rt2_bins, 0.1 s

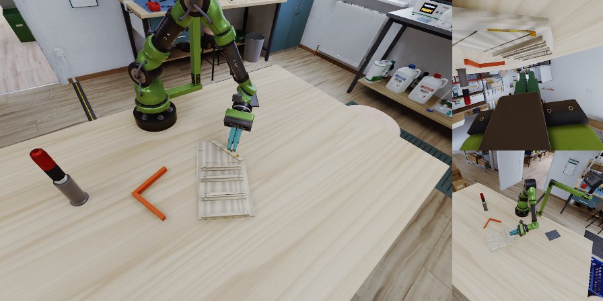R 367 116 92, 57 -68 -47, 76 65 -1, 6. Camera 703 -203 584, -50 44 -74, 59 80 8

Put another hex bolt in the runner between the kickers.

0 134 111 124 119 121 106 254
